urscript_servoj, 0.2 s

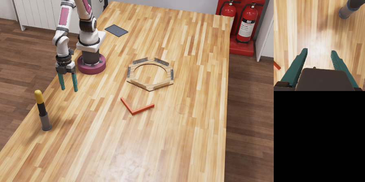R joints 86 20 112 -5 48 -12, 46 -390 161, 9 -14 -99, -99 3 -10, 56. Camera 603 -1361 1107, -17 73 -66, 97 25 2
servoj([1.5051, 0.3410, 1.9484, -0.0793, 0.8296, -0.2025])
rq_move(76)

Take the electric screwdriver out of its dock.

servoj([1.5559, 0.3484, 1.9306, -0.1696, 0.6918, -0.1091])
